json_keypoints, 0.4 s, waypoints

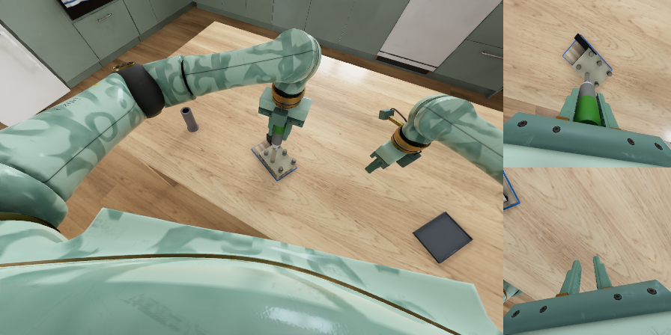R 441 -300 122, 0 0 -100, 66 -75 0, 23. L 451 -2 196, -1 1 -100, -22 -97 0, 32. Base. Camera 126 12 601, 45 9 -89, 19 -98 0
{"right": {"points": [441.0, -299.8, 242.4, 426.3, -283.2, 122.5, 454.8, -316.0, 122.4]}, "left": {"points": [451.9, -2.4, 315.8, 445.4, -26.8, 195.7, 456.8, 23.4, 196.0]}, "base": [0.0, 0.0, 0.000]}

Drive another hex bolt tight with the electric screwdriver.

{"right": {"points": [441.2, -299.7, 242.3, 426.5, -283.2, 122.4, 455.0, -316.0, 122.2]}, "left": {"points": [452.5, -2.3, 325.5, 449.6, -11.8, 205.5, 454.1, 8.0, 205.6]}, "base": [0.0, 0.1, 0.000]}
